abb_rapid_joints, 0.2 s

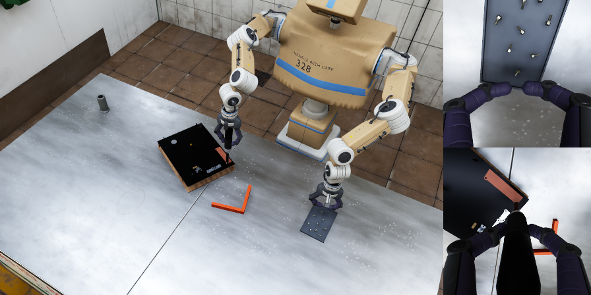R joints 111 -4 -129 47 -73 40 37, 517 -166 181, 1 -1 -100, -21 98 -2, 22, tips 0 -20 145, 0 19 146. L joints 97 15 -127 62 -60 20 -113, 493 255 36, 0 0 -100, 27 -96 0, 12, tips 0 14 130, 0 -14 131. Torso joints 463. Base. Camera 1356 362 1270, -55 -37 -75, -55 83 0
T_ROB_R: MoveAbsJ [111.4,-3.6,-129.2,46.8,-73.1,40.3,37.5], vmax, fine, tool0;
T_ROB_R: g_MoveTo 22.2;
T_ROB_R: Set_thumb [0.0,-19.7,145.1];
T_ROB_R: Set_index [0.0,19.1,146.0];
T_ROB_L: MoveAbsJ [96.8,15.2,-126.6,61.9,-59.8,20.1,-113.4], vmax, fine, tool0;
T_ROB_L: g_MoveTo 12.0;
T_ROB_L: Set_thumb [0.0,14.4,129.7];
T_ROB_L: Set_index [0.0,-14.2,130.6];
Set_torso [462.9];
Set_base [0.0,0.0,0.0];

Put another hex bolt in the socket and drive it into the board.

T_ROB_R: MoveAbsJ [111.1,-4.3,-132.2,43.3,-72.5,44.9,35.0], vmax, fine, tool0;
T_ROB_R: g_MoveTo 7.5;
T_ROB_R: Set_thumb [0.0,8.3,131.2];
T_ROB_R: Set_index [0.0,-21.0,122.1];
T_ROB_L: MoveAbsJ [96.7,15.1,-126.6,61.8,-59.8,20.1,-113.4], vmax, fine, tool0;
T_ROB_L: g_MoveTo 11.9;
T_ROB_L: Set_thumb [0.0,14.5,129.7];
T_ROB_L: Set_index [0.0,-14.3,130.5];
Set_base [-0.1,0.3,0.0];
